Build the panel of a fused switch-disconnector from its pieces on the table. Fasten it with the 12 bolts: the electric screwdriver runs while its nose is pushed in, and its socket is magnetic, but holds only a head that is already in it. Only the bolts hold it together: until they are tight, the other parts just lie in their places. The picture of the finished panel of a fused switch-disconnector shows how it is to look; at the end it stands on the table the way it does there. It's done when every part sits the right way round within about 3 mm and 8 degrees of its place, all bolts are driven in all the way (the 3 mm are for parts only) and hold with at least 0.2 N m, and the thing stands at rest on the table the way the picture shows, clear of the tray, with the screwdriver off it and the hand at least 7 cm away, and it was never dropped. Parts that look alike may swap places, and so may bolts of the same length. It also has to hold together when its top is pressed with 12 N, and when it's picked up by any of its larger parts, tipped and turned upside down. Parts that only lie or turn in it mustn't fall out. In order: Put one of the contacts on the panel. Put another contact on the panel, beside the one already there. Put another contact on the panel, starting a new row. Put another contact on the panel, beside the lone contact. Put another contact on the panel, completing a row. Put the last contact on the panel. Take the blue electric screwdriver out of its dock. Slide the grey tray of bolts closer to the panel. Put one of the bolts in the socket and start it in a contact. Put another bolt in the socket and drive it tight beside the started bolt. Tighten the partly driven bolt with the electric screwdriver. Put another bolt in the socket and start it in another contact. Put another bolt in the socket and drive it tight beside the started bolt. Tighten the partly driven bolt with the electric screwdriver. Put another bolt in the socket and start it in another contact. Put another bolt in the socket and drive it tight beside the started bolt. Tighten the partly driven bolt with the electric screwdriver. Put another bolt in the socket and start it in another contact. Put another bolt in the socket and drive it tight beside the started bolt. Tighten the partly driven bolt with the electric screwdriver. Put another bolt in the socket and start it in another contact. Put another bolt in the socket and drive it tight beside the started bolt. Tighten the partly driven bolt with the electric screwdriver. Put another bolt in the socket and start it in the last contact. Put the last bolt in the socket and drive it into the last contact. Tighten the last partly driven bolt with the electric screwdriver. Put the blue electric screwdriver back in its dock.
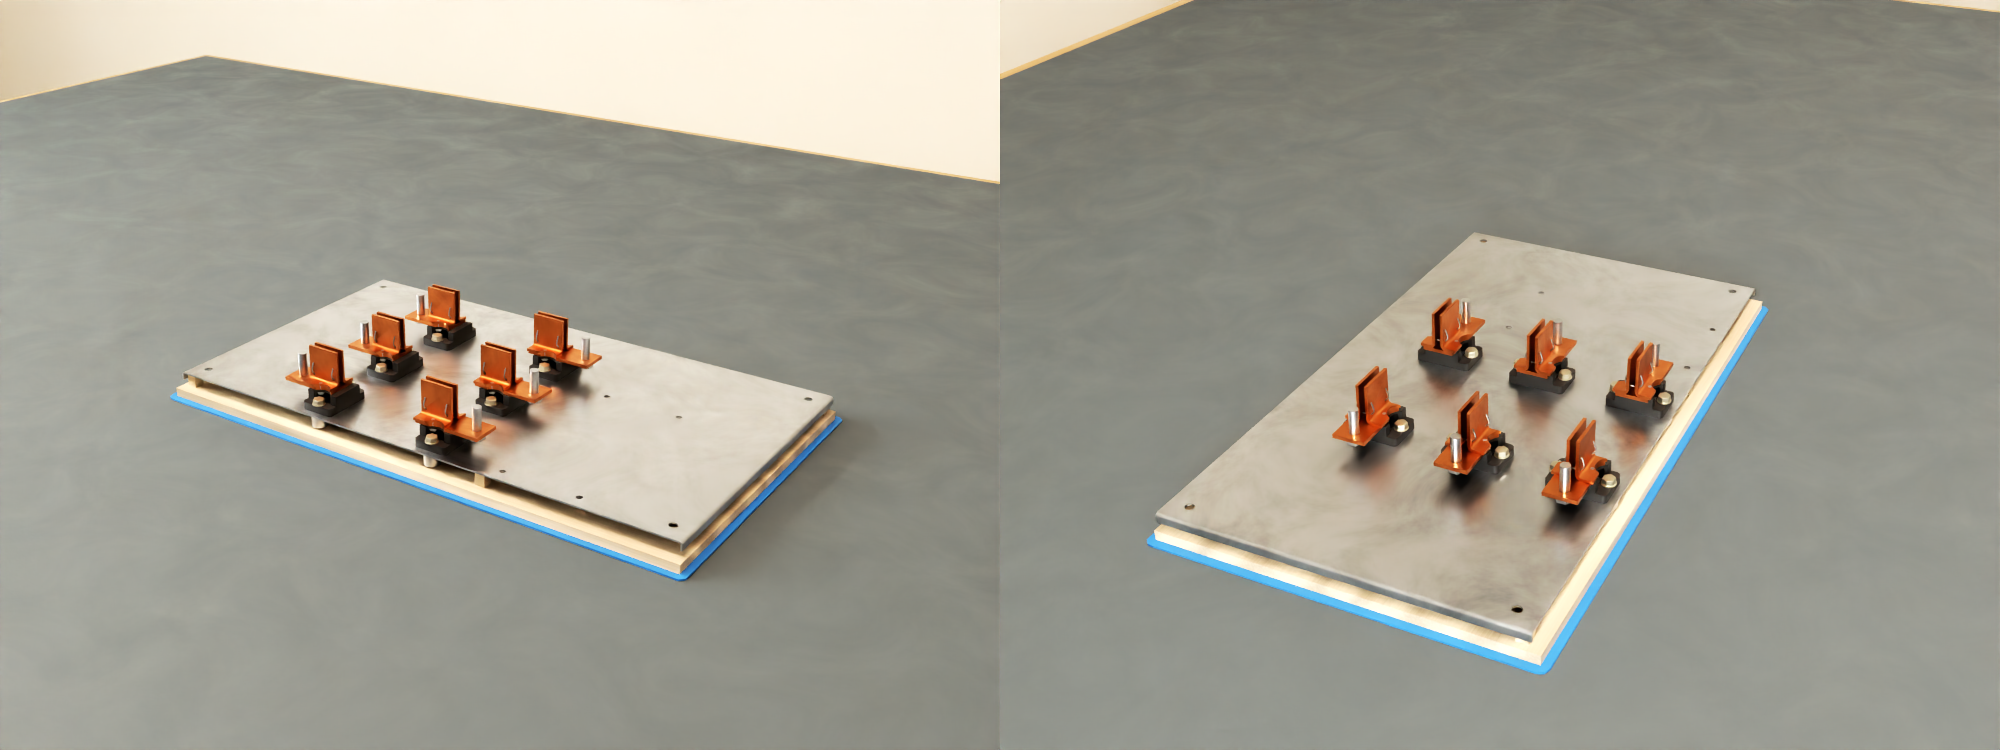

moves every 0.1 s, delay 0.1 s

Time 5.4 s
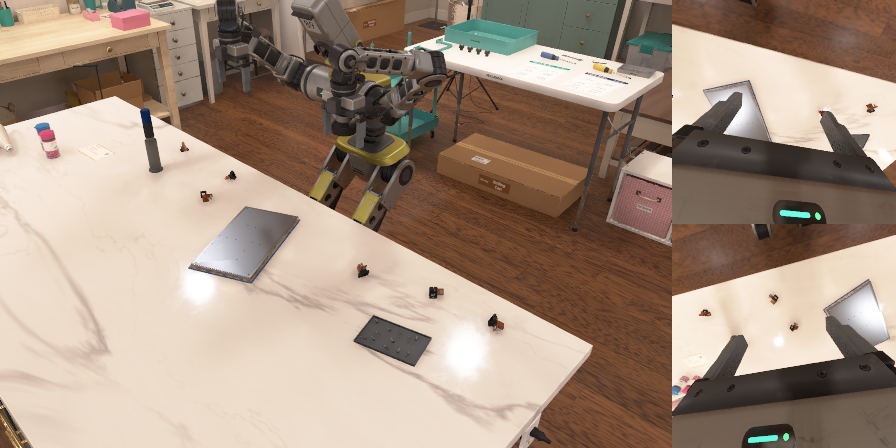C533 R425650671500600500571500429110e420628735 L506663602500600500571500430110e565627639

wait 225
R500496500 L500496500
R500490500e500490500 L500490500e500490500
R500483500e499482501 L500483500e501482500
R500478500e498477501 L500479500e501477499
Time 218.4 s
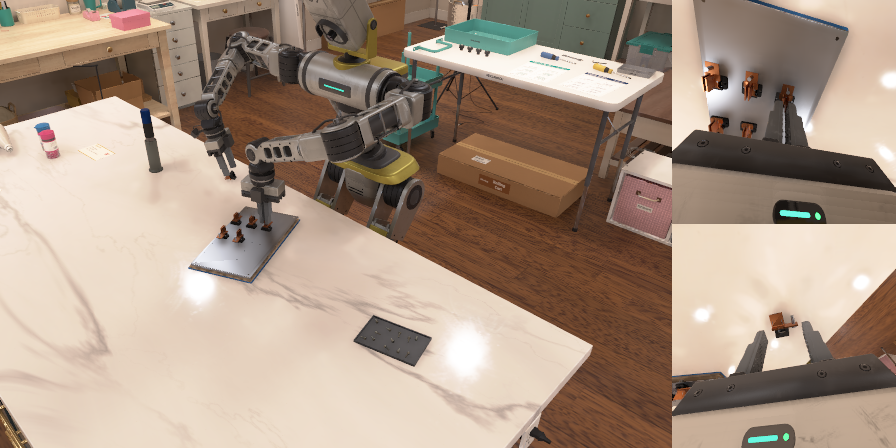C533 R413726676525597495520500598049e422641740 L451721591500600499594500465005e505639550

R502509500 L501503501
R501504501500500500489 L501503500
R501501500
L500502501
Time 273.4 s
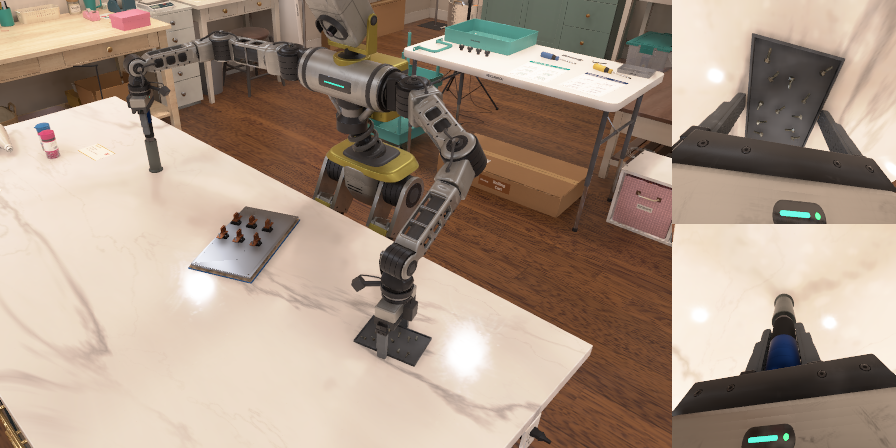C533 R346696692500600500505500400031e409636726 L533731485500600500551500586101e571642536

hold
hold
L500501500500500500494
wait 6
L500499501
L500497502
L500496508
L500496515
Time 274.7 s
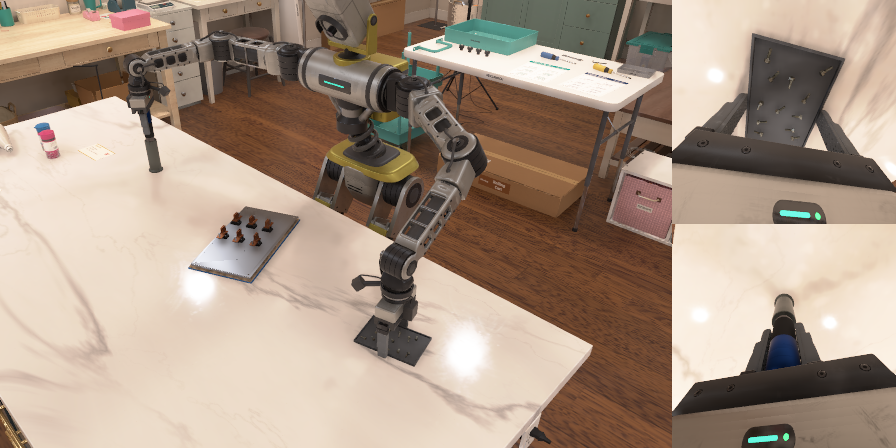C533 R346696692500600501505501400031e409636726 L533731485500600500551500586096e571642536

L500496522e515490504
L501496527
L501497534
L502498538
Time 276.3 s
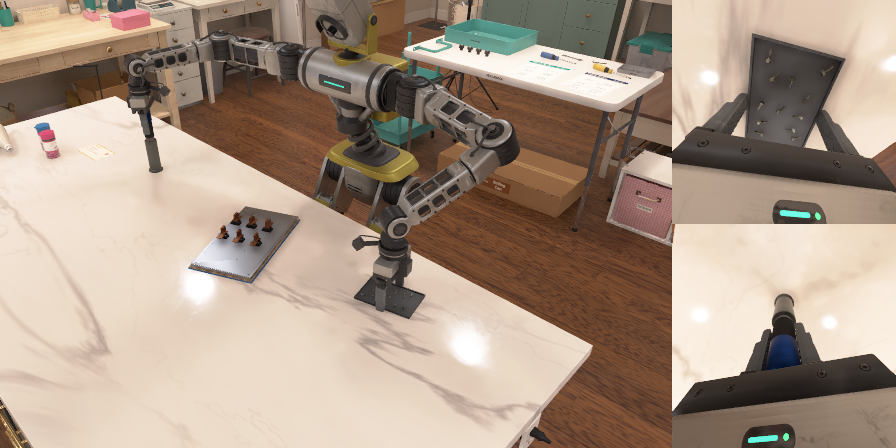C533 R346696692500600501505500400031e409636726 L534731522500600500551500586107e591638545

hold
hold
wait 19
L501496500
L501489499500501500500
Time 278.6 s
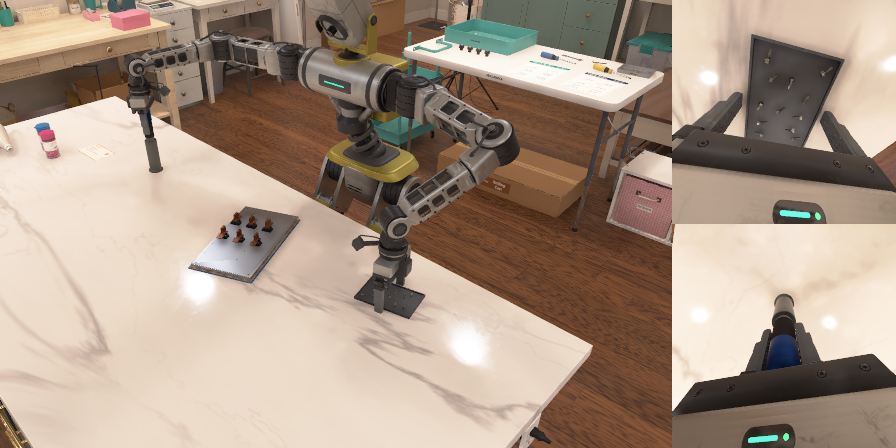C533 R346696692500600500505500400031e409636726 L534731523500600500551500586110e591638545

L500479497503507504500
L501471496506514508500
L503472496507516509500
L504478496507515508500
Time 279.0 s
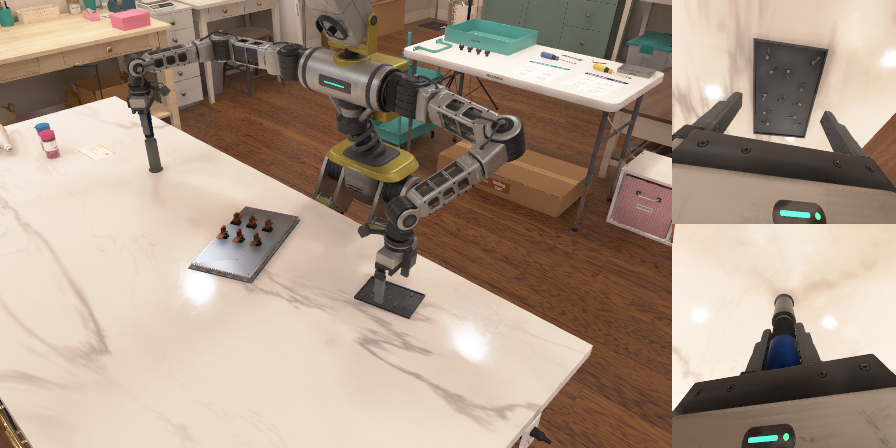C533 R346696692500600500505500400031e409636726 L535722521493600506562500579110e596637548

L503487497505510506500
hold
hold
hold
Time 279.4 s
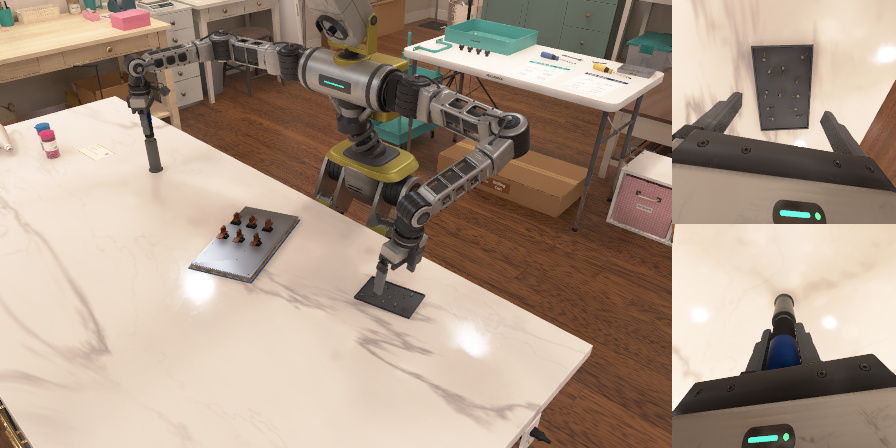C533 R346696692500600500505500400031e409636726 L536717521487598513571500571110e599637550

hold
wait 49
R500499499 L497502501498498498460
R501494499 L491507504494492493460
R501487499 L485513509491486488460
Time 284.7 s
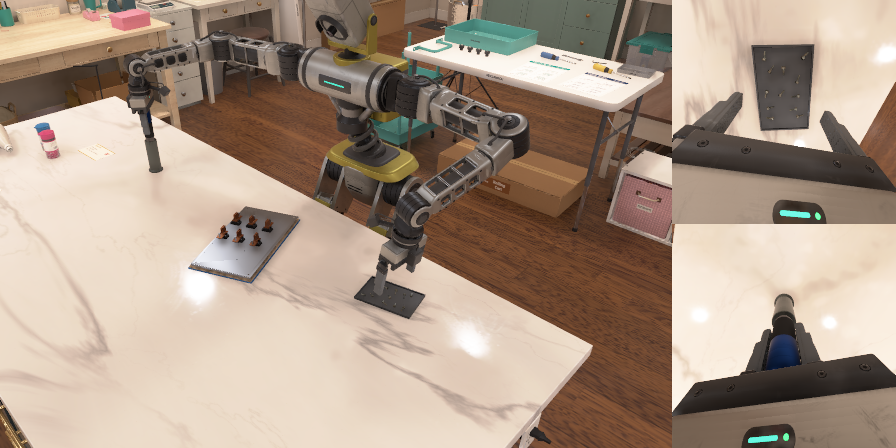C533 R346696692500600501505500400031e409636726 L535717521488599511570500572095e599637550

R500477500 L483517512489482485460e468497479
R500468501e500498500 L485518511490484487460
R500457500 L491516506494491493480e476501487
R502450501e497498496 L497512501497496498500
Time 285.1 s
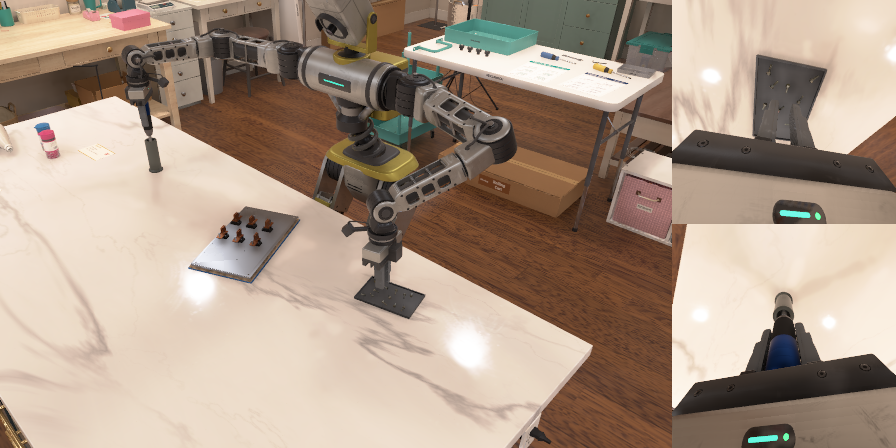C533 R346687691500600500505500400031e409635727 L528724525507600497552499585015e588637543

R502445501 L500506499499499500500e495498498
R506450498500499500500e495497493
R516459485500497500500 Le499498499
R527474474500495500500
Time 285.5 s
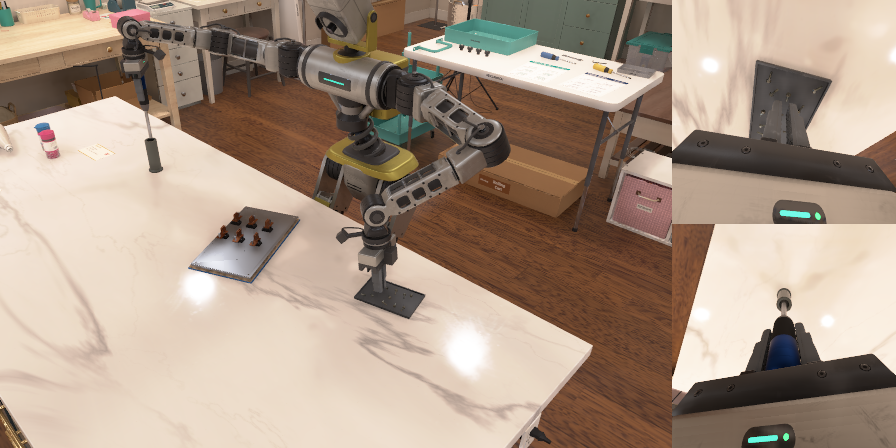C533 R347665691500600500506499400031e408632724 L528727525509599495549500587008e585637541

R533488466500493500500
R536502465500492499500
R539506463500492499500
R540506462500492500500
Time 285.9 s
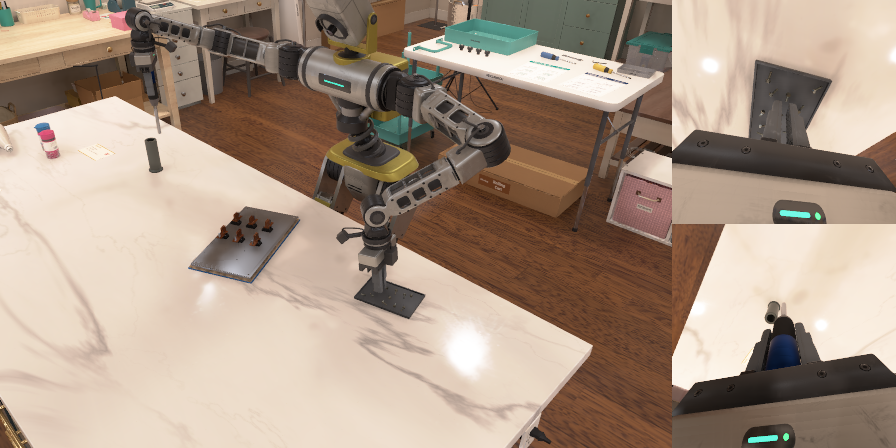C533 R360659679500600500515500401031e408632725 L528727525509599495549500587008e585637541

R540506461500492500500
R539506460499492499500
R539504460499492499500
R540503462500492499500
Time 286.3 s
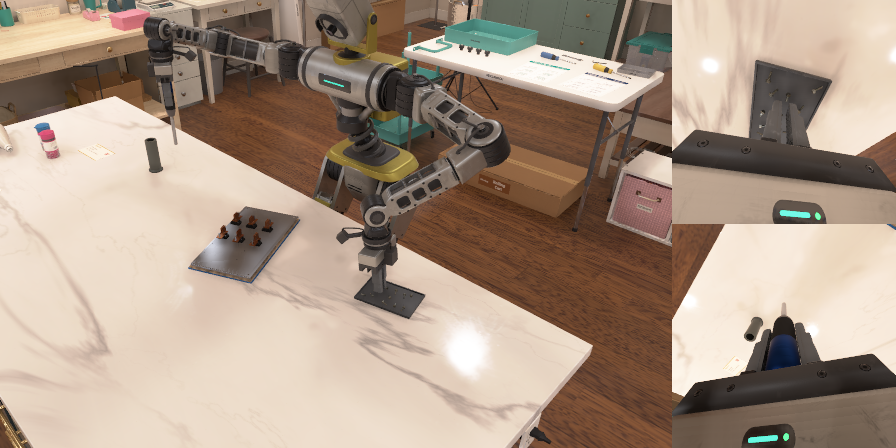C533 R377661663499600500526501404031e407633723 L528727525509599495549500587008e585637541

R539504463500492499500
R538506462499492499500e488496477
R537506462499492499500
R536505462500492499500 L500500500
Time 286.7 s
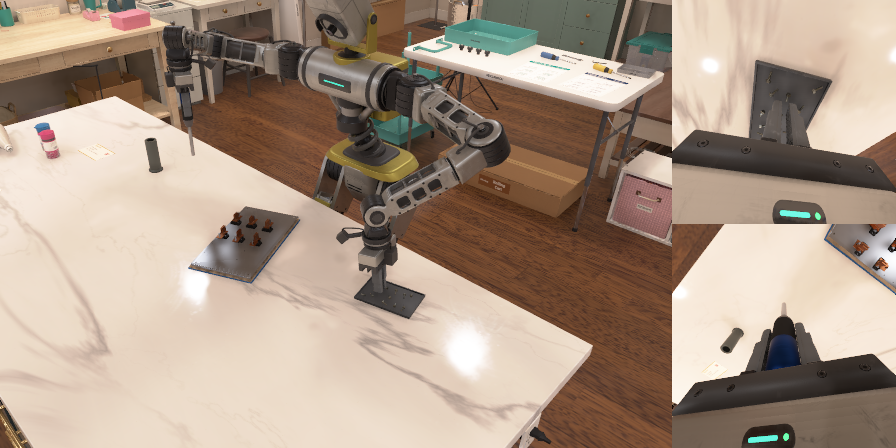C533 R394663647500600500537500407031e402632715 L528727525509599495549500587008e584637541

R537505463500492499500e487496465
R538504463500492500500
R539503462500492500500
R539504461500492500500e493495452
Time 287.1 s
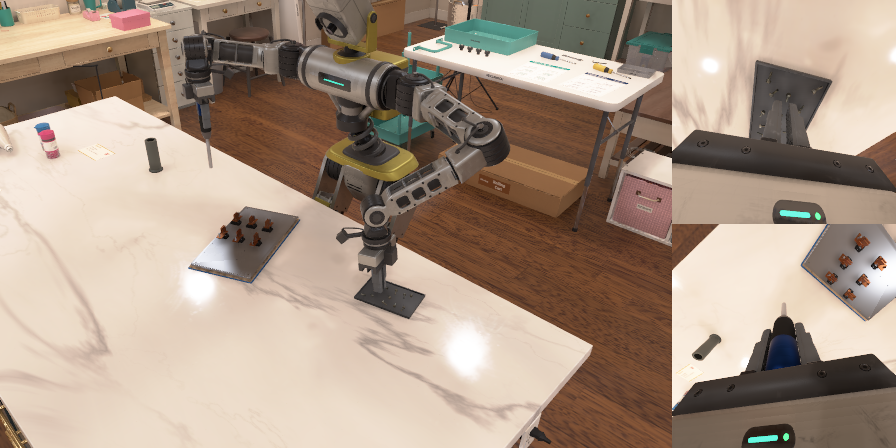C533 R410665631500600500548500412031e396631699 L528727525509599495549500587008e584636541

R538503462499493499500 Le501503500
R536501464499493500500
R536501464499492500500
R536504464500492499500
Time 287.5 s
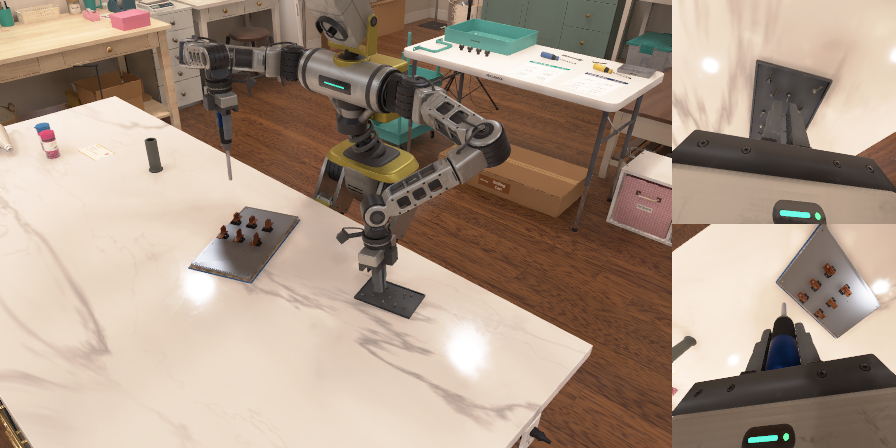C533 R426667615500600500558500418031e395628678 L528727525509599495549500587008e585637541

R537503463500492499500
R538502463500492500500
R539502463499492500500
R539502463499492500500
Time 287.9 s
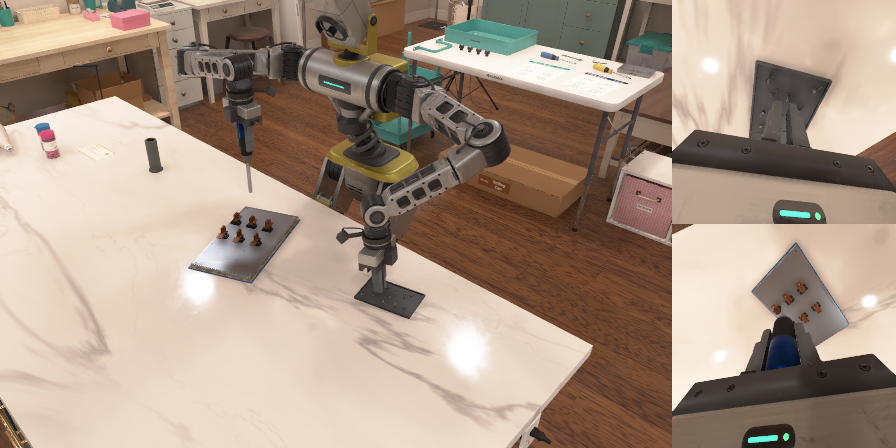C533 R443669600500600501567500426031e400627656 L528727525509599495549500587008e585637541

R539502464499492500500
R538502464500492500500
R538503463500492500500
R538504462499492500500
